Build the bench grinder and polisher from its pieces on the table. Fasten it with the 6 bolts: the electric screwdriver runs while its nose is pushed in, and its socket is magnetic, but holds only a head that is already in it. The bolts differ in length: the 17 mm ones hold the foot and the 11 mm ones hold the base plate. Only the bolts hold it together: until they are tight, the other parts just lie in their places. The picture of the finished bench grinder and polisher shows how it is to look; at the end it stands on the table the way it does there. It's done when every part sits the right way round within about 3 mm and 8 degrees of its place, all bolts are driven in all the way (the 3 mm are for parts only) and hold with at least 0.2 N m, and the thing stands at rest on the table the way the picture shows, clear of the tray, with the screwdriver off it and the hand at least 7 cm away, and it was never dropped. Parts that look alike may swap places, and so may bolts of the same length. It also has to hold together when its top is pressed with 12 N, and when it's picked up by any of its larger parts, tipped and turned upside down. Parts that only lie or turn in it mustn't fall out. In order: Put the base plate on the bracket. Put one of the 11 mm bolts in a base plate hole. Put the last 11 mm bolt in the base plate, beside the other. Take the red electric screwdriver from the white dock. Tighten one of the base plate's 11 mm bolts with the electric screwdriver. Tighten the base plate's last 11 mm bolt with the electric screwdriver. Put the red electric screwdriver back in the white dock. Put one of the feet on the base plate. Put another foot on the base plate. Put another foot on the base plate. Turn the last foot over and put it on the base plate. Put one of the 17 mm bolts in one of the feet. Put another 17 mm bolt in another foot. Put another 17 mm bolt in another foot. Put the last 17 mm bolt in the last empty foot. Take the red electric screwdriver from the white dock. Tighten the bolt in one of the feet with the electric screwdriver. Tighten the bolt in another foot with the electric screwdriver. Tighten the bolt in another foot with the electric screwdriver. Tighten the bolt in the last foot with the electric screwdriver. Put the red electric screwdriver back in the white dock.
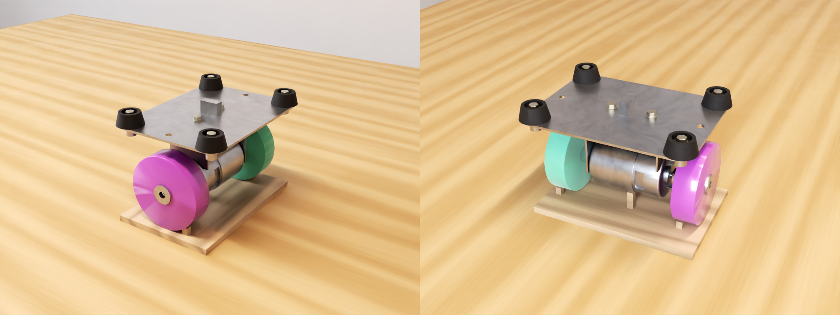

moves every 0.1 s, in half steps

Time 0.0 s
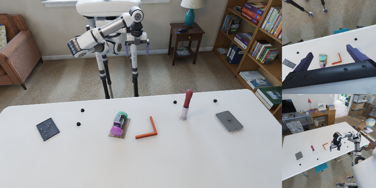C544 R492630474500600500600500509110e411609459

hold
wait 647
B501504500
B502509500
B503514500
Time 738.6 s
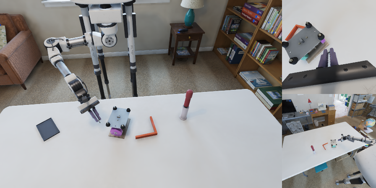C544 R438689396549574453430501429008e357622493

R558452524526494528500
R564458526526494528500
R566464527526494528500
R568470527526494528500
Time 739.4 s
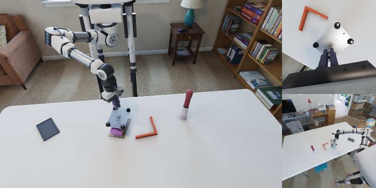C544 R466675407514599490436501423008e384596460

R555498522524492530500e589498432
R545504521522494530500e583518438
R537514521522494530500
R527522516520494527500
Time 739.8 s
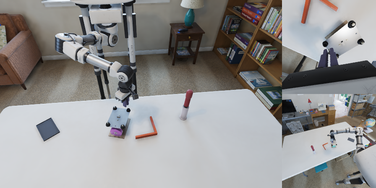C544 R476676412491599508440501420008e403598446

R519526511518496525500
R511526509515496519500
R506522504509498513500
R502518502503498508500
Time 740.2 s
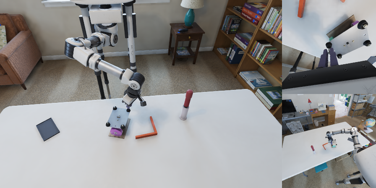C544 R479681414476595518442501419008e415601440

R500512500
R500506498500500500500
hold
R498502500
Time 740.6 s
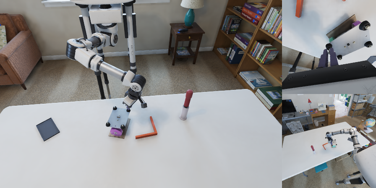C544 R479683413475595519442501418008e416602440

hold
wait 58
R500502500
R500506500
R500506500
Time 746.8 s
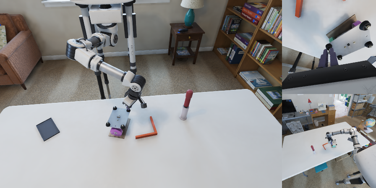C544 R479684414475595519442501418008e416602440

R500506500
hold
R500504502
R500504500
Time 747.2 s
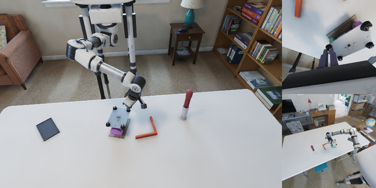C544 R479685414475595519442501418008e416603440

R498504500
R500504500
hold
R500502500
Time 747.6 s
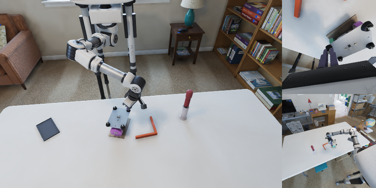C544 R479685414475595518442501418008e416603439

hold
hold
R500502500
hold
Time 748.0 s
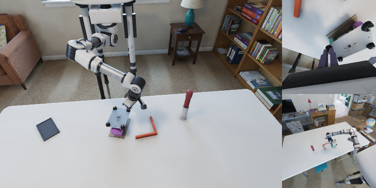C544 R479686414475595519442501418008e416603439

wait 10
R500502500
R500504500
R500504500
R500504500
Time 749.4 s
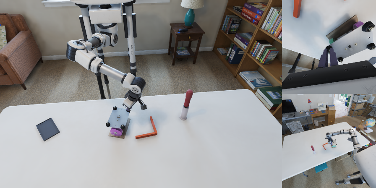C544 R479687414475595519442501418008e416604439

hold
R500502500500500500514
R500502500500500500504
hold
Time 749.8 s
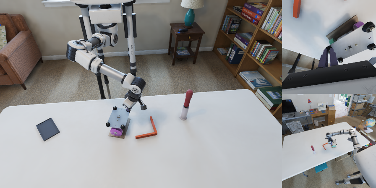C544 R479687414475595519442501418008e416604439

hold
hold
hold
hold
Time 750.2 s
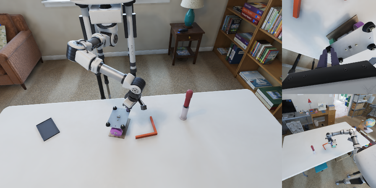C544 R479687414475595519442501418012e416604439

hold
hold
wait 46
R500498500
R500496500
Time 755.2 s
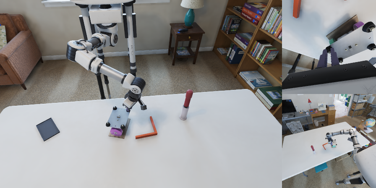C544 R479687414475595519442501418012e416604439

R504492500
R510484501
R524476502498498498500
R540468503498498496500
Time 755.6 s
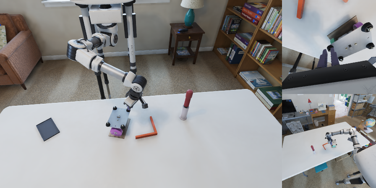C544 R482684414475595518443501418012e417603439

R560464504496496496500
R580462506496496494500
R592464506495496492540
R596464505495494492540
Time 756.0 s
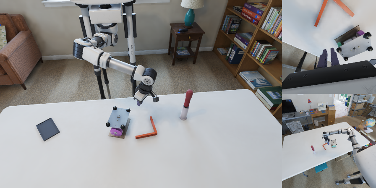C544 R498676415480597514445501416012e427600438

R598464503495494492540
R600462503495494490540
R598462505495496490540
R598462507495496490527
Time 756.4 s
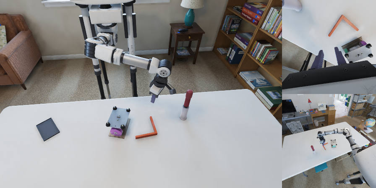C544 R519667416486598510449501414044e442599437

R598462507493494489500
R598464507493494489500
R596464507495494490500
R596464507495494492500
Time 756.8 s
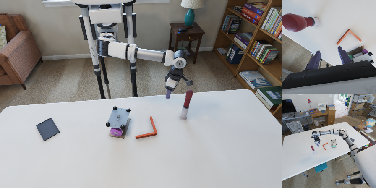C544 R538660417492599506452501412056e458598438

R594466506495496492500
R592468506495496490500
R578472505497496492500
R560478504496496494500
